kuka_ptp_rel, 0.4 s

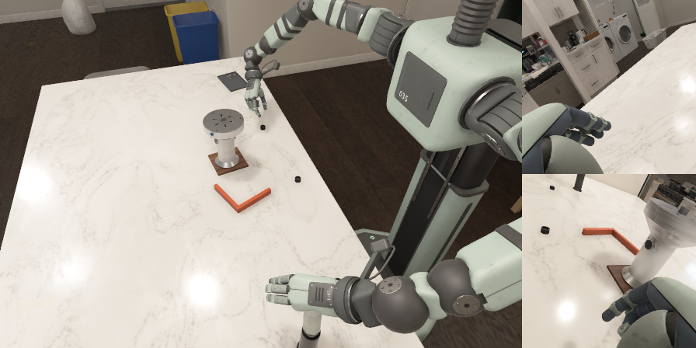R joints 104 68 6 63 -24 -64 -81, 359 -482 843, -29 30 -91, 69 73 2, 24, tips 13 14 104, 13 64 106, 5 36 63, -8 34 56. L joints 140 57 9 93 -6 -30 -51, 539 312 1028, -1 -45 -89, -92 36 -17, 81, tips 13 9 104, 18 -86 105, 4 -88 105, -10 -88 102. Torso joints 770. Base. Camera 691 588 1613, -21 -68 -70, -95 30 -1

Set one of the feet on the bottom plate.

R: PTP_REL {A1 -20.06, A2 0.49, A3 17.95, A4 -7.83, A5 -0.34, A6 -0.58, A7 0.10}
R: GRIP(23.4)
